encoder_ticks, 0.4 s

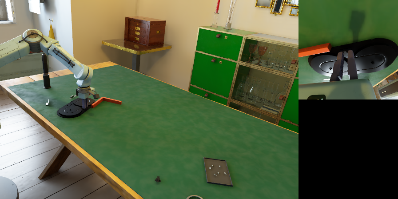R joints -8 67 -62 91 44 75 154, 566 -257 27, 0 -1 -100, -92 -40 1, 11. Torso joints 454. Base. Camera -87 -1296 640, 69 59 -42, 68 -73 8
1960,2809,1342,3089,2543,2898,3796,11,454,0,0,2048

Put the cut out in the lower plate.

1959,2813,1344,3091,2548,2894,3795,0,454,0,0,2048
